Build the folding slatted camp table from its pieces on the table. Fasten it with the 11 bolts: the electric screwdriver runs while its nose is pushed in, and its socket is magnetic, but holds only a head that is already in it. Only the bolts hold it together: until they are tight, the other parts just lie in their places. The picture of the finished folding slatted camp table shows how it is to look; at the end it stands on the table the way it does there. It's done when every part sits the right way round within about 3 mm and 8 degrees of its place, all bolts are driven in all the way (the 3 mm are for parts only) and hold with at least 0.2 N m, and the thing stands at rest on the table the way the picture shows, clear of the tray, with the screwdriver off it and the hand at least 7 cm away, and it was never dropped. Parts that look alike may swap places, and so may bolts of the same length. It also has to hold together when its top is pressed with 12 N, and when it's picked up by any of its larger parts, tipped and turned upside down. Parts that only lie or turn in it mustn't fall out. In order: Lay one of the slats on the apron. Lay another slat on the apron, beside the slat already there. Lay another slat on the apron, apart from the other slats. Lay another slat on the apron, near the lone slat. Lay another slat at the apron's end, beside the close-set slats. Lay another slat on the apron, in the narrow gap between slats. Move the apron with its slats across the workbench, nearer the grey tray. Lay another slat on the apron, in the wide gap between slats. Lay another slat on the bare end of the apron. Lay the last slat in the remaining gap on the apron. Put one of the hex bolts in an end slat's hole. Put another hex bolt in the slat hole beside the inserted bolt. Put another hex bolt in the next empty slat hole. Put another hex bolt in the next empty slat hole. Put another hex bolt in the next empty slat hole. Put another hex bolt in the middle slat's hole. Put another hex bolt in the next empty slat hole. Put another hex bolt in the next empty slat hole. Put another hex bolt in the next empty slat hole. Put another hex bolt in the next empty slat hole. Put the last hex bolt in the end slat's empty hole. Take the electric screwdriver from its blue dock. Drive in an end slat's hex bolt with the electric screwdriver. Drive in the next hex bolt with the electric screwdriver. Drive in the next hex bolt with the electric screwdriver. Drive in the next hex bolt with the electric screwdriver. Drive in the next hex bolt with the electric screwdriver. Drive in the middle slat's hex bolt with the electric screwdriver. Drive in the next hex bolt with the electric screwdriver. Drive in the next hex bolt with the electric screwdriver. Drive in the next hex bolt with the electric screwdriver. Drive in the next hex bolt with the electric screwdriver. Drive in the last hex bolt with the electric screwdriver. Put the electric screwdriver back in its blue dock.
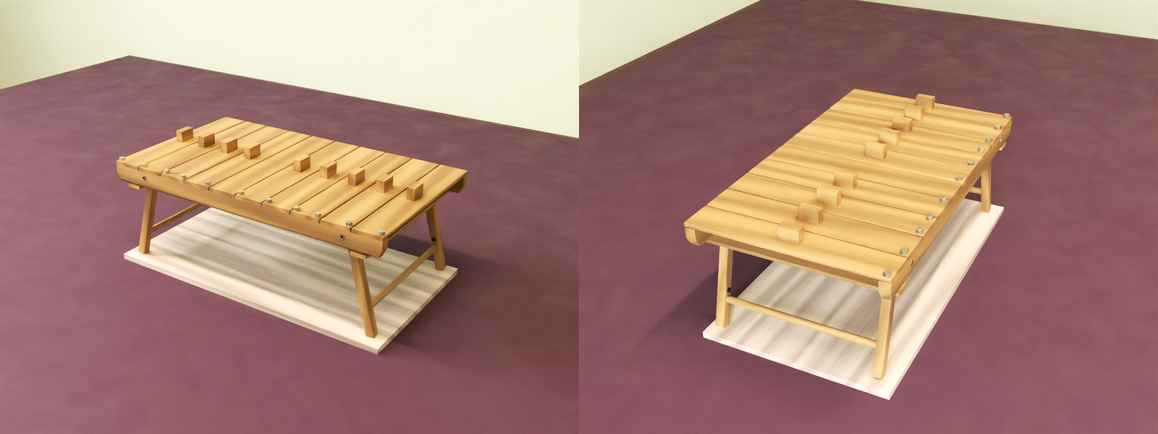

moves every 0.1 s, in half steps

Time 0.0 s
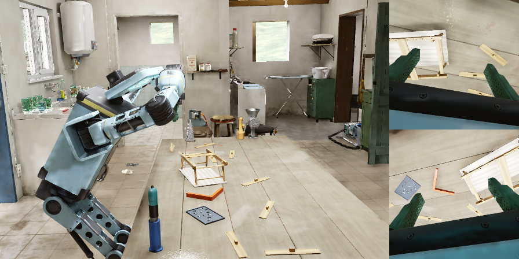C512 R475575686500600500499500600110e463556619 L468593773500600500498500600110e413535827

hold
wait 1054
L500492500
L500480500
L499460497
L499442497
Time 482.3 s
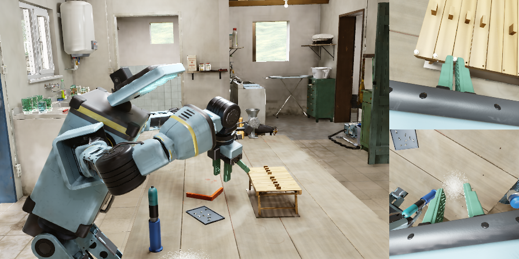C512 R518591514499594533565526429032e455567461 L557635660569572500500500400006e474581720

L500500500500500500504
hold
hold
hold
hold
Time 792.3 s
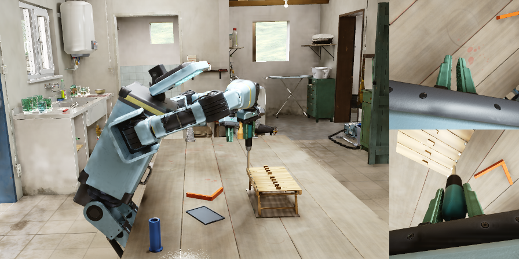C512 R557594658501599513424509435031e516548586 L542618733500594466423478440010e486568805

R498496523476500499500
R498498517482500500500
R498498508491500500500
hold
hold
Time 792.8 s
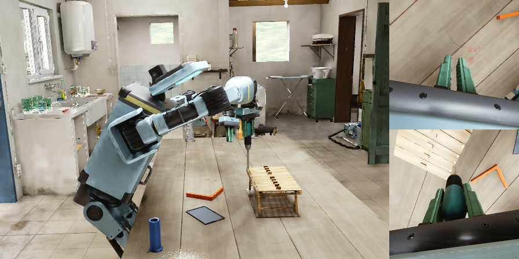C512 R557594662500600499424500435031e518545596 L542618733500594466423478440010e486568805

R500498500500500500500
hold
hold
hold
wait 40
R502498496
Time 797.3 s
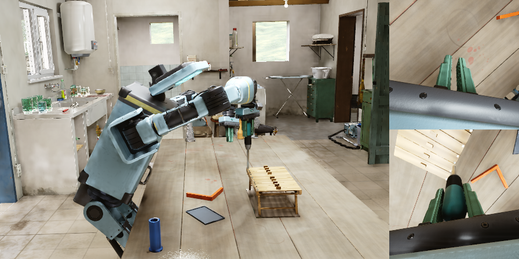C512 R557594662500600499424500435031e518545596 L542618733500594466423478440010e486568805

R503498488
R505500485
R504504487
R502506492
R502504496
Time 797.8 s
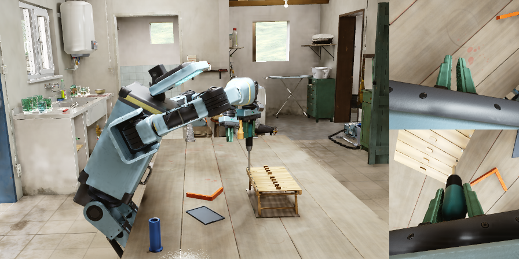C512 R558595659500600499424500435031e518546594 L542618733500594466423478440010e486568805

R501502498
R500502500
R500504500
hold
R499506502
hold
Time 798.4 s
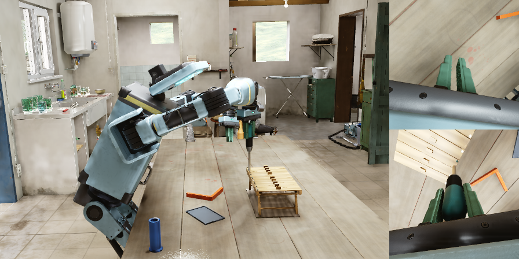C512 R558595659501600499424500435031e518546594 L542618733500594466423478440010e486568805

R501506503
R501508503
hold
R499510502
R501510503
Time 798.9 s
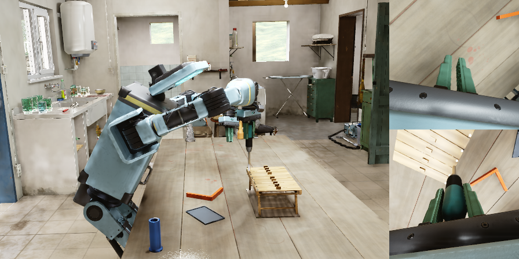C512 R558596659500600499424499435031e518546594 L542618733500594466423478440010e486568805

R501510503
R502510501
R500510500
hold
hold
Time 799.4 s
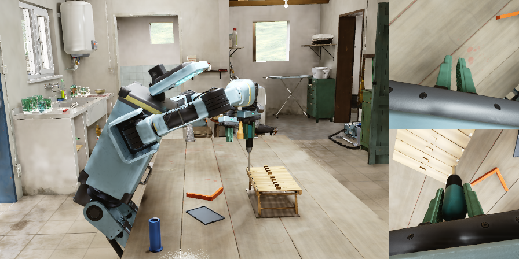C512 R558596660500600499424500435031e518547594 L542618733500594466423478440010e486568805

R500508500
R500510500
hold
hold
hold
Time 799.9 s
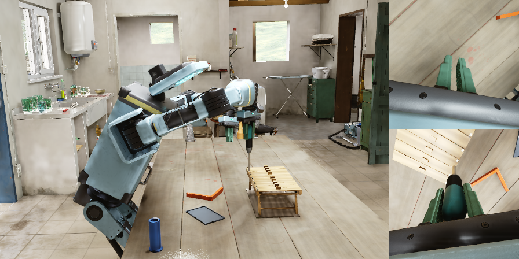C512 R558597660500600499424500435031e518547594 L542618733500594466423478440010e486568805

hold
hold
hold
hold
hold
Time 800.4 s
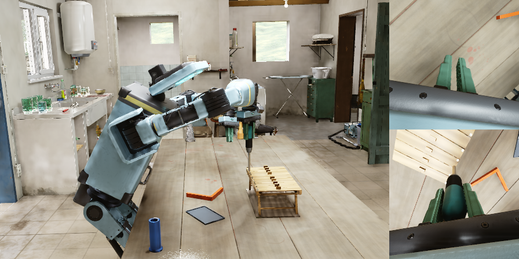C512 R558597660500600499424500435031e518547594 L542618733500594466423478440010e486568805

hold
hold
hold
R503510499
hold
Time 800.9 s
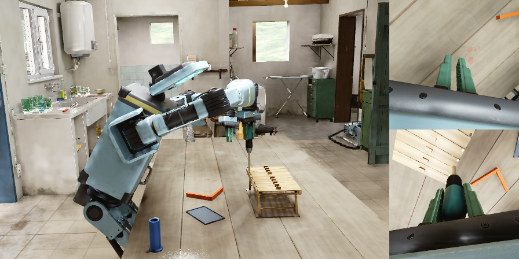C512 R558597660500600499424500435031e518547594 L542618733500594466423478440010e486568805

hold
hold
R500510500
hold
R501508498
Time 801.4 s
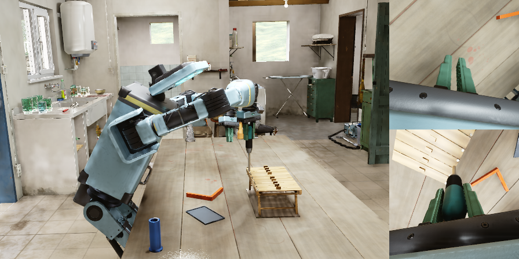C512 R558597660500600499424500435031e518547594 L542618733500594466423478440010e486568805

R501508498
hold
hold
hold
R501510498
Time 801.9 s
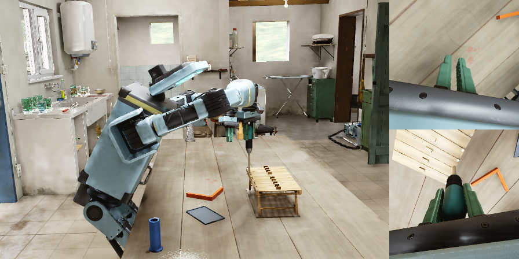C512 R558597660500600499424500435031e518547594 L542618733500594466423478440010e486568805

hold
hold
hold
R501510498
hold
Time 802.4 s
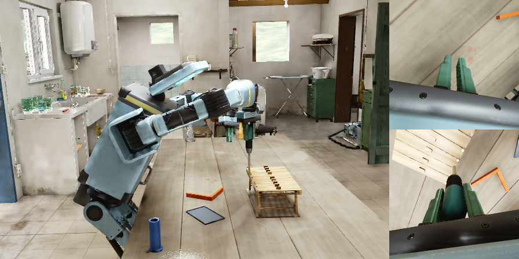C512 R558598660500600500424500435031e518547593 L542618733500594466423478440010e486568805

hold
hold
R501510498
hold
hold
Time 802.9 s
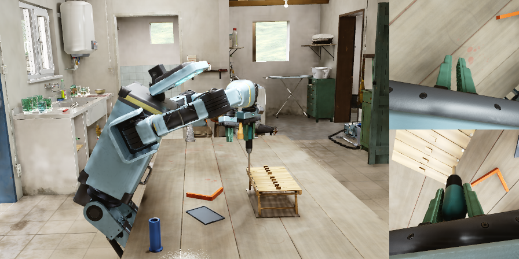C512 R558598660500600500424500435031e518547593 L542618733500594466423478440010e486568805

hold
hold
hold
hold
hold
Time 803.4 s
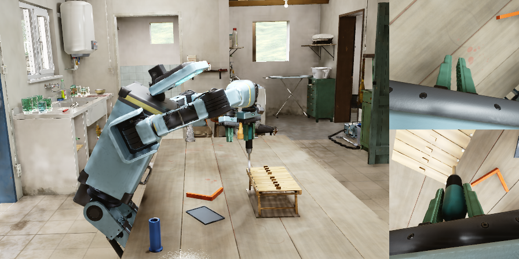C512 R558598660500600500425500434031e518547593 L542618733500594466423478440010e486568805

R501506498
R501502498
R501504498
R501510498
R501514498
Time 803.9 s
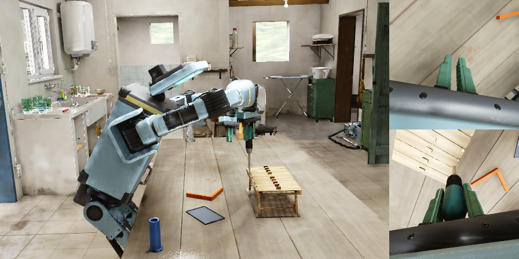C512 R558598659500600500425500434031e518547593 L542618733500594466423478440010e486568805

R502512496
R502512496
hold
R501512498
hold
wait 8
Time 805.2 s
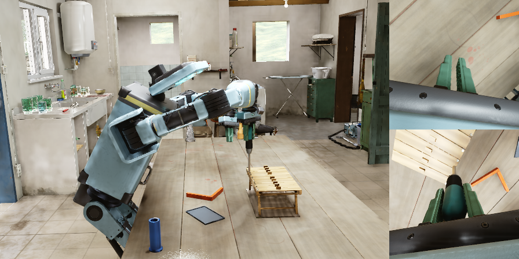C512 R558598659500600500424500435031e518547593 L542618733500594466423478440010e486568805

hold
hold
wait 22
R501506498
R501498498
R501496494503500499500
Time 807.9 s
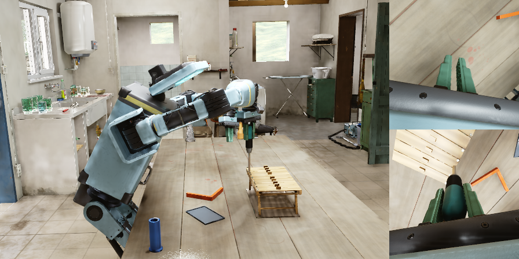C512 R558597659500600500424500435031e518547593 L542618733500594466423478440010e486568805

R501500485509500500500
R501504474518500500500
R502504468522500500500
R501508465524500501500
R502510463526500501500
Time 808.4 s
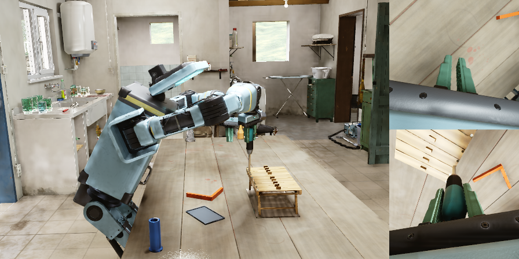C512 R558598652500598520424513436031e515551579 L542618733500594466423478440010e486568805

R501512465526500501500
R502512468524500501500
R501512474521500499500
R500512478518500500500
R499510484513500500500
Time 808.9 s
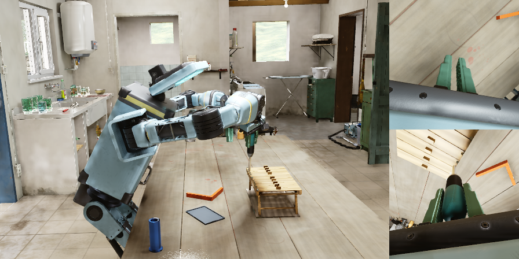C512 R558600644500591541424527441031e510560563 L542618733500594466423478440010e486568805

R500506491508500502500
R501502498
R500498500
R499494502
R499490502
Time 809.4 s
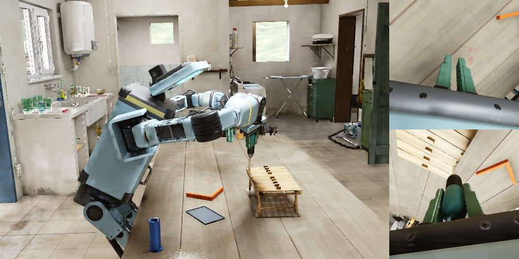C512 R558600643500591542424527441031e509561561 L542618733500594466423478440010e486568805

R498484504498500499500
R498482508494500499500
R500482518483500498500
R500484527474500499500
R498484532470500499500
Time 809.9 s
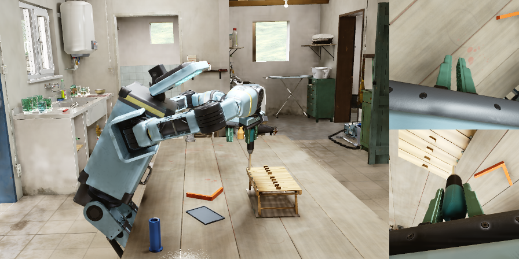C512 R558596647500596528424519437031e512556568 L543618733500594466423478440010e486568805

R497488534469500500500
R497492534470500501500
R497494534471500500500
R498496528474500499500
R499496521481500498500
